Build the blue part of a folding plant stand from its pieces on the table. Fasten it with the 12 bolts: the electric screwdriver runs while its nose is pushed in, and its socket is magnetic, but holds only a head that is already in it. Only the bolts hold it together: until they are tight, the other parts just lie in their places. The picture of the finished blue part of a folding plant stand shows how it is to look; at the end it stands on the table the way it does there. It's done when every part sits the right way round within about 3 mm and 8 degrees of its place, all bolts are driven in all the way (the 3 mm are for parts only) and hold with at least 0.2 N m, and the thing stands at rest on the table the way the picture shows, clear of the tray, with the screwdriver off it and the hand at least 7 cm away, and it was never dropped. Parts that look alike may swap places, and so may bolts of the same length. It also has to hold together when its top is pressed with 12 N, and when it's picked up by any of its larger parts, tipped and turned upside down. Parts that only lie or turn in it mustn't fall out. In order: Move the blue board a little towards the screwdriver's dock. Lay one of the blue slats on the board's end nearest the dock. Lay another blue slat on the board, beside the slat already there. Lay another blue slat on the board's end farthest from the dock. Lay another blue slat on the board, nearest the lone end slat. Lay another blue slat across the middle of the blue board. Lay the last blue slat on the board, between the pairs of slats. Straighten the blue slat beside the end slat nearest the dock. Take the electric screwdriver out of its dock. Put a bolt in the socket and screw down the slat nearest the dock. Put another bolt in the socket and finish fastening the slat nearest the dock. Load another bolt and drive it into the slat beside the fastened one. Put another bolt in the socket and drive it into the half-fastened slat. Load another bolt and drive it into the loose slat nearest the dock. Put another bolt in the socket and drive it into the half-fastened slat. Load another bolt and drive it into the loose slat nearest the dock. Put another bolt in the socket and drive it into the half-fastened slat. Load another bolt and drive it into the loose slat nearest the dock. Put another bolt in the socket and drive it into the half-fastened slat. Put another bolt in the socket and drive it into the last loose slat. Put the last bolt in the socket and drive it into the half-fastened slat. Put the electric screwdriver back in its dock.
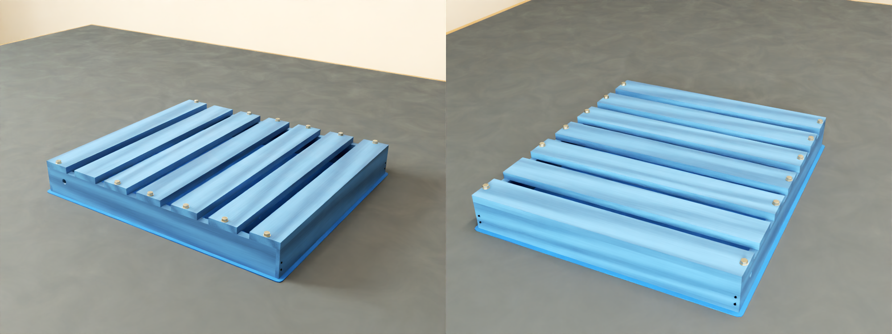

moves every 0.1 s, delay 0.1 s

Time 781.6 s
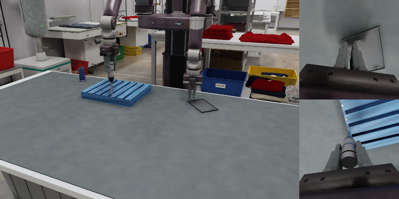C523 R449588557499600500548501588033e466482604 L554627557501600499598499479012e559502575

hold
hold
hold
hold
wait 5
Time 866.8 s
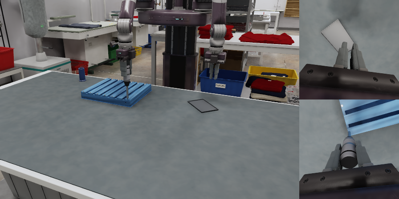C523 R470591547499600500548500588033e479488600 L580598554500600501591500460012e579474575

hold
hold
hold
R500504502
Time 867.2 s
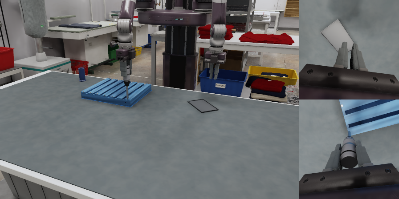C523 R470591547499600500548500588033e479489600 L580598554500600501591500460012e579474575

hold
hold
hold
hold
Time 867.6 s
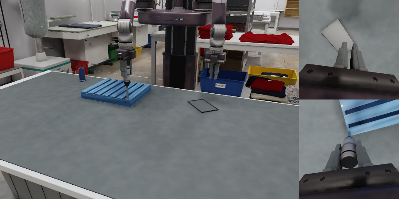C523 R470591547499600500548500588033e479489600 L580598554500600501591500460012e579474575

hold
hold
hold
hold
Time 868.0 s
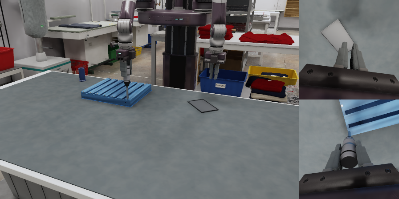C523 R470591547499600500548500588033e479489600 L580598554500600501591500460012e579474575

R499503502
hold
R499504502
hold
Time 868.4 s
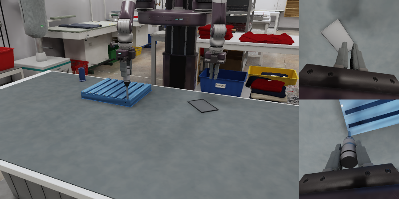C523 R470591547499600500548500588033e479489600 L580598554500600501591500460012e579474575

hold
hold
hold
hold
